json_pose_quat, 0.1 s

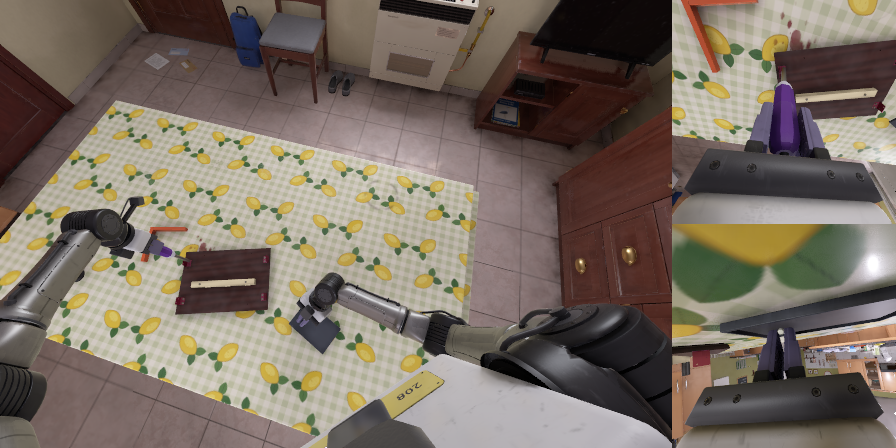R 255 68 25, -19 68 -71, -96 -27 0, 6. L 629 349 208, 1 -1 -100, -66 -75 0, 29. Base. Camera 209 -27 875, 32 -17 -93, -48 -88 0
{"right": {"position": [0.255, 0.068, 0.025], "rotation": [0.232, -0.735, 0.559, 0.304], "gripper": 0.006}, "left": {"position": [0.629, 0.349, 0.208], "rotation": [0.004, 0.935, -0.355, 0.008], "gripper": 0.029}, "base": [0.000, 0.000, 0.000]}

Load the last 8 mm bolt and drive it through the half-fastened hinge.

{"right": {"position": [0.255, 0.069, 0.025], "rotation": [0.232, -0.735, 0.560, 0.304], "gripper": 0.021}, "left": {"position": [0.629, 0.349, 0.209], "rotation": [0.004, 0.935, -0.355, 0.007], "gripper": 0.000}}
